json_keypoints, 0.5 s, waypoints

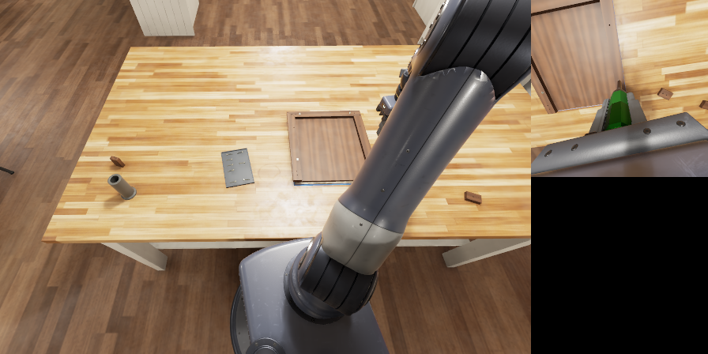R 409 -321 924, 0 0 -100, -6 -100 0, 30. Base. Camera 7 138 1481, 50 -11 -86, -22 -98 0
{"arm": {"points": [409.3, -320.6, 1044.0, 410.9, -295.8, 924.0, 407.9, -345.3, 924.0]}, "base": [0.0, 0.0, 0.000]}

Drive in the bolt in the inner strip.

{"arm": {"points": [409.9, -318.1, 1032.0, 410.5, -308.6, 911.9, 409.2, -328.6, 912.0]}, "base": [0.1, 0.3, 0.000]}
